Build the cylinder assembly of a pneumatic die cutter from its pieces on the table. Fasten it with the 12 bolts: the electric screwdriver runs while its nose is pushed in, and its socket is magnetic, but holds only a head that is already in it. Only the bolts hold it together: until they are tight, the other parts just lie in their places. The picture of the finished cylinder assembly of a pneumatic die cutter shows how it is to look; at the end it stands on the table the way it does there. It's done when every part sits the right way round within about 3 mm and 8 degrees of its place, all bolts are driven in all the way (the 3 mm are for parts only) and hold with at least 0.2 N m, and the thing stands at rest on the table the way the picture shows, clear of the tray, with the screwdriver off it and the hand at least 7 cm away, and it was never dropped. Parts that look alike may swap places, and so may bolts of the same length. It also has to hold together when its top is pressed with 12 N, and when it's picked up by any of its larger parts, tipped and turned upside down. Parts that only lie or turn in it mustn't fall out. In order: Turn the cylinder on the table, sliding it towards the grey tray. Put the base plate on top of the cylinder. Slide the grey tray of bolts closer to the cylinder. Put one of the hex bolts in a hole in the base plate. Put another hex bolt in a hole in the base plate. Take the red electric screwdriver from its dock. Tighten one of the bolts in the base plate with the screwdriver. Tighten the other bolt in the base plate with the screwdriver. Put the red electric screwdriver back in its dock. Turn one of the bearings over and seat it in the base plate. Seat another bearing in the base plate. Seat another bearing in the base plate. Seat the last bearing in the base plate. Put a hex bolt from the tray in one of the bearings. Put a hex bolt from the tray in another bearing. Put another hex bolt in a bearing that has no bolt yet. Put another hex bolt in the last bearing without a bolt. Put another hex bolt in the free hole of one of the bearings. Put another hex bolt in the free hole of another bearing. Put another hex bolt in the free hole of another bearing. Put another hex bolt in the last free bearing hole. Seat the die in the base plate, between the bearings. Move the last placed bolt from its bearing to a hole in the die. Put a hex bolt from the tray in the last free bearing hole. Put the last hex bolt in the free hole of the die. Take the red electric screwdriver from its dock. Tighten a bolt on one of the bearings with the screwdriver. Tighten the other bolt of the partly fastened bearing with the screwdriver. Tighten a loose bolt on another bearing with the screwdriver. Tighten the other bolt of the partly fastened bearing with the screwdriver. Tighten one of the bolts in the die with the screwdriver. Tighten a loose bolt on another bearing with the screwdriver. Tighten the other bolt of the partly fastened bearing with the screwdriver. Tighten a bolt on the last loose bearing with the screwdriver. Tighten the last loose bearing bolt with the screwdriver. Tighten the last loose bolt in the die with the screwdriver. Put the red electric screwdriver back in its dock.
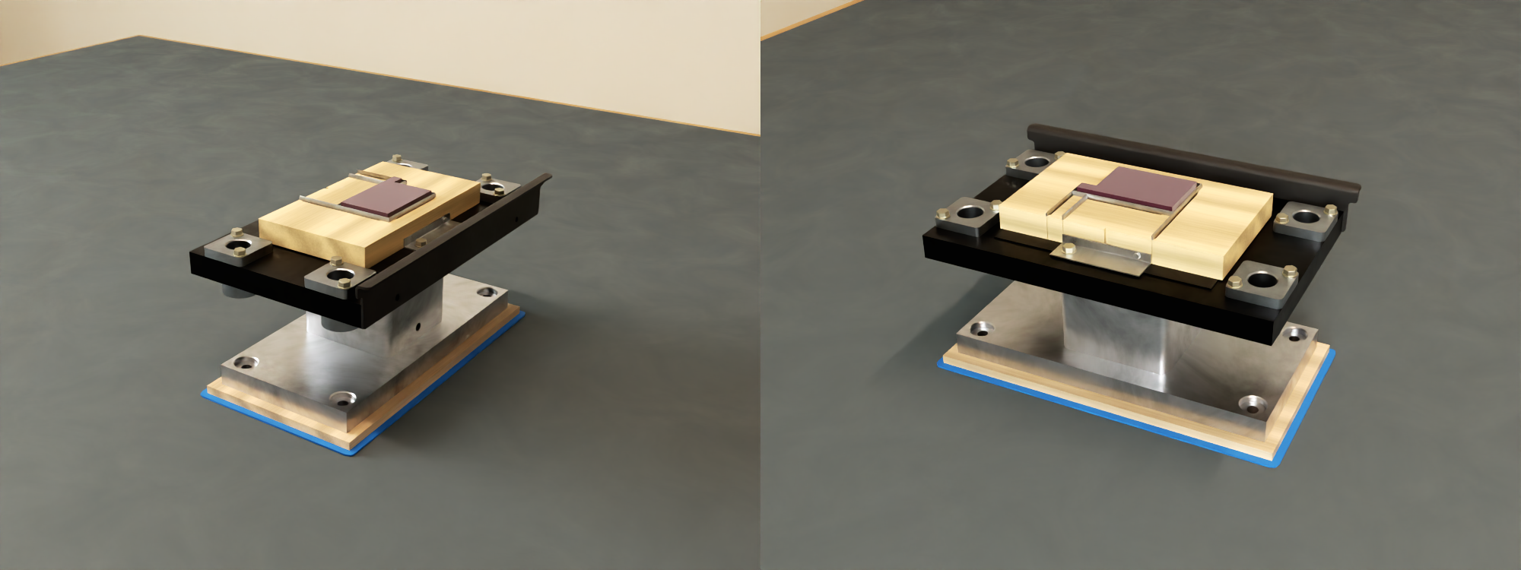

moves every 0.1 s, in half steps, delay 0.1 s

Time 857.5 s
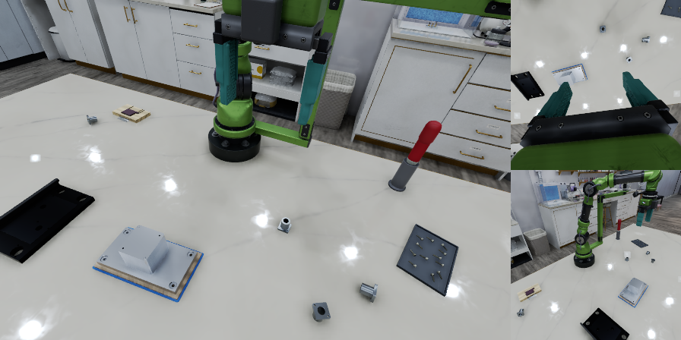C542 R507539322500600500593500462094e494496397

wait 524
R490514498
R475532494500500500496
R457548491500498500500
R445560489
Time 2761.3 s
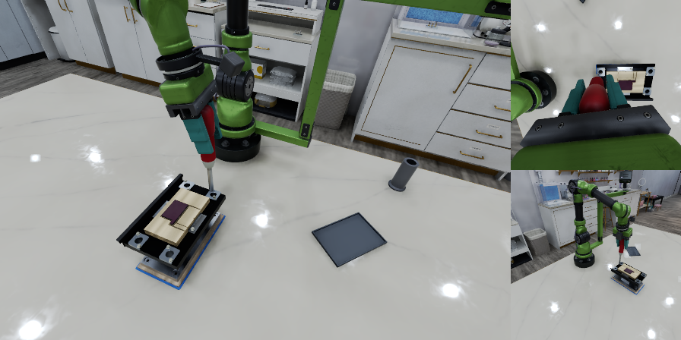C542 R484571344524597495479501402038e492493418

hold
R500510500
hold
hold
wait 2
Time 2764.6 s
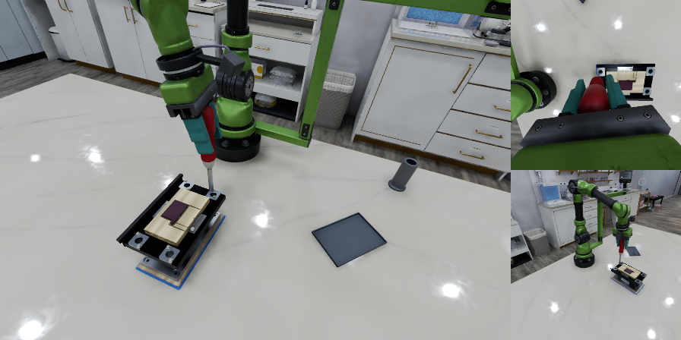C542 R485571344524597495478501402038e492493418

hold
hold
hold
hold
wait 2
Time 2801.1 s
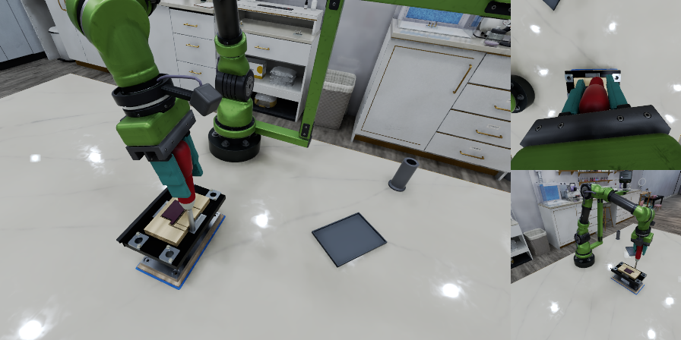C542 R479572318524597494479500402038e483497394

hold
hold
hold
Re511500498
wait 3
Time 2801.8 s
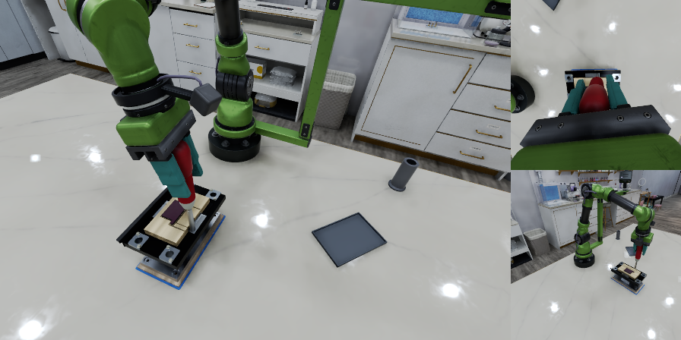C542 R479572318524597494479500402038e485497394

hold
hold
hold
hold
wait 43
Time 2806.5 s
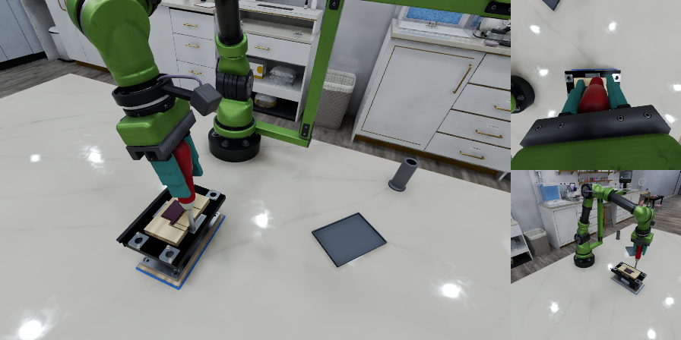C542 R479572318524597494478500402038e485497394

hold
hold
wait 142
R500508502
R500490500
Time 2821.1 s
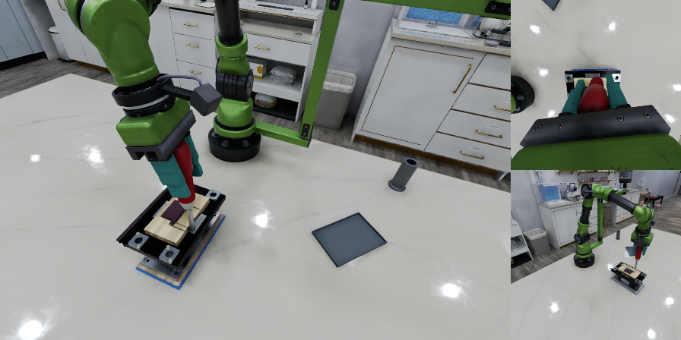C542 R479572318524597494478500402038e485497394

R502470500
R515456505502494502500
R535446510502486502500
R559454520504476501500
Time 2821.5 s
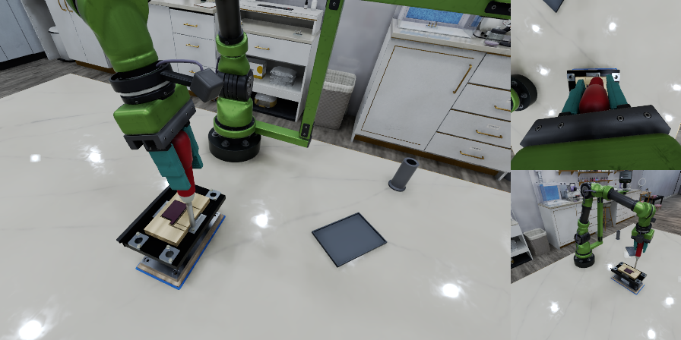C542 R481566318524597495480500402038e485497395

R580466530504470501500
R592476534504466501500
R593480536506464501500
R595484537506464501500
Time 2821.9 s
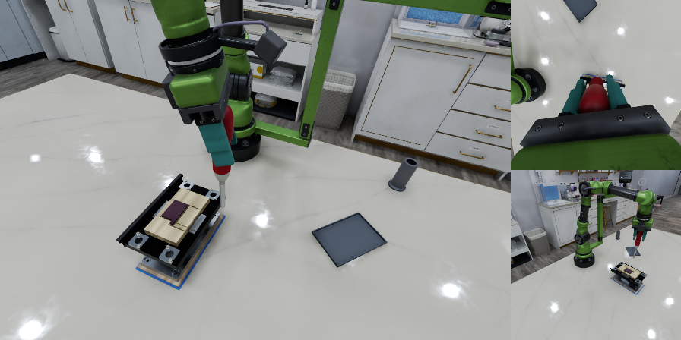C542 R497559324523597502501502400038e489495400

R599488537504464501500
R597490535504464499500
R594490532502466498500
R590492530502466498500
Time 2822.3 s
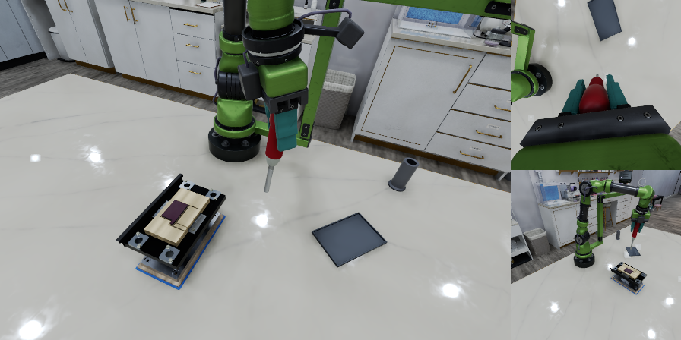C542 R518556332520597512528506404038e492495401

R591494528503466496500
R593494526503468496500
R595496528503468494500
R594498530503470494500
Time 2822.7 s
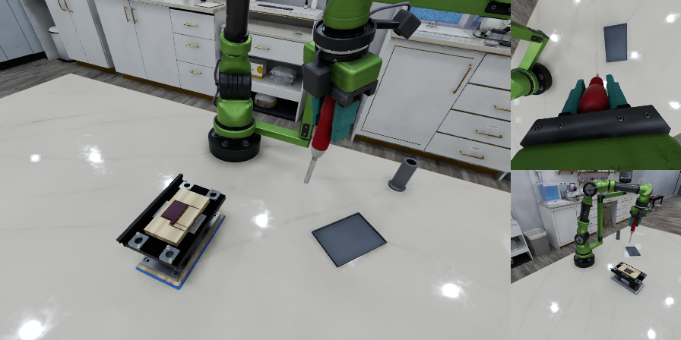C542 R538555338518597519552507415038e495496398

R596500531503470494500
R598502533503472492500
R598504533503472492500
R598506531503474492500
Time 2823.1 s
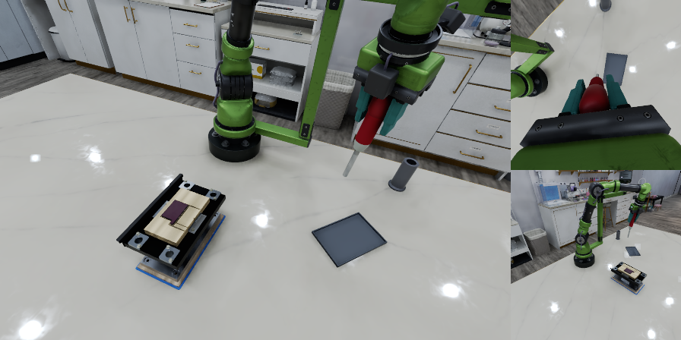C542 R559555345517595525570506429038e500498391

R600508529504474490500
R600508529504476490500
R596508531506478491500
R596512535508478489500
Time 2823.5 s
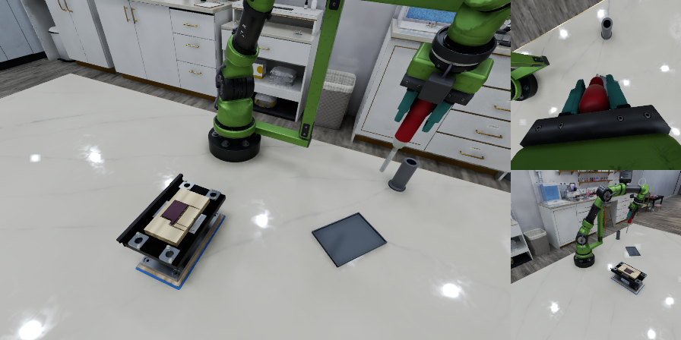C542 R581557352517594531583504445038e510504382

R596516535508478491500e561548464
R590520542506482491500e555550465
R579524548505486493500e542546469
R556522554503492494500e523528482
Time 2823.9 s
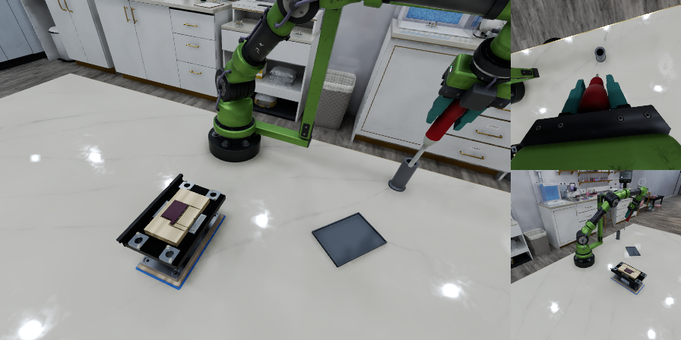C542 R601561360517591539591501459038e523514375

R533518556
R519512544
R511506528e500500500
R506504515
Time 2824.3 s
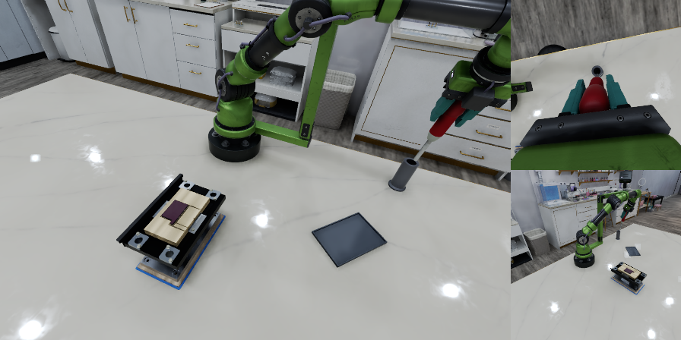C542 R610565372517590540593499462038e527517374

R503502507
R502500502
hold
hold
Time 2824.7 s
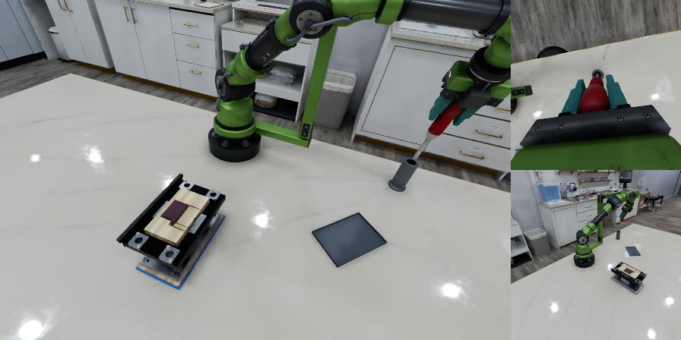C542 R611566374517590540592499462038e527518373

hold
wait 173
R500502502
R501506504
R501508504498500500500
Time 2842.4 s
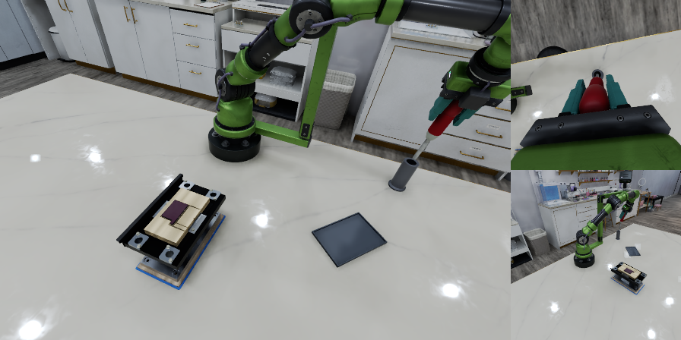C542 R611566374517590540592499462038e527518373

R501508504496500501500e501504496
R502508502
R502510502498500502500
R501510504498500502500
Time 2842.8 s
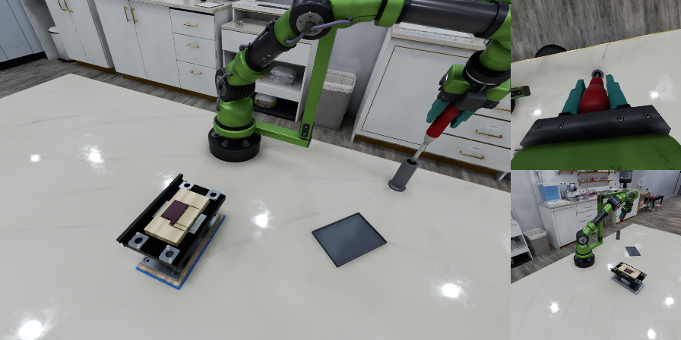C542 R612569375517591538592499462038e527518372

R501510504496500501500
R502508502496500501500
R501508504496500501500
R501508504e501504494
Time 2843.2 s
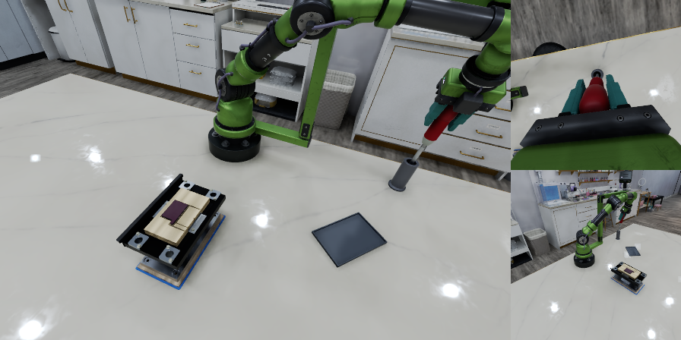C542 R612571376516592536593499462038e527518373

R501508504498500502500
R500508502498500502500
R501508504498500502500
R502510502498500502500
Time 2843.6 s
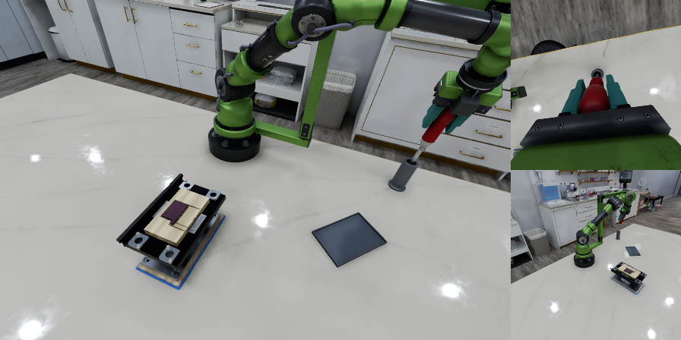C542 R612573377515593534593499462038e527519373

R502510502496500501500
R502510502
R502508502
R500508502498500502500
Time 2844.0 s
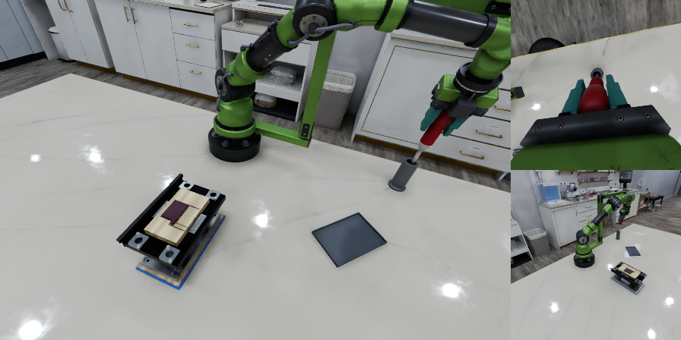C542 R613576377514594531593499462038e528519373

R502508502e501506494
R502510502498500502500
R502510502496500501500
R501508504e503504496
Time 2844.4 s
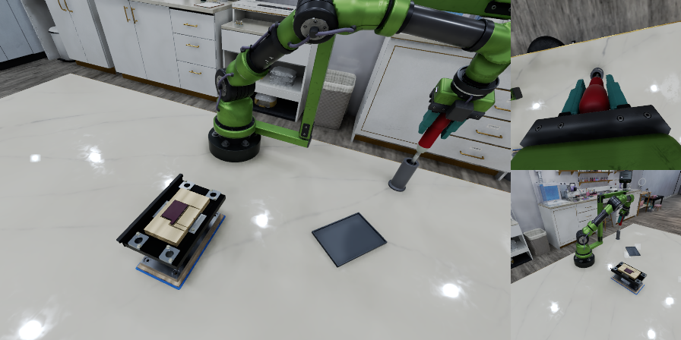C542 R613578378513594530593499462038e529520372

R503506505496500501500
R503506505496500501500e505506497
R503508507496500501500
R501508506495500503500
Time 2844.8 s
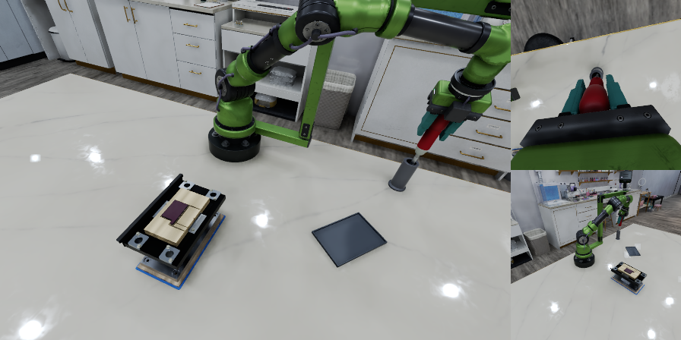C542 R614580379512596527593499462038e529520372

R503508507495500503500e506506499
R504506503496500501500
R500506500
R500502500498500500500
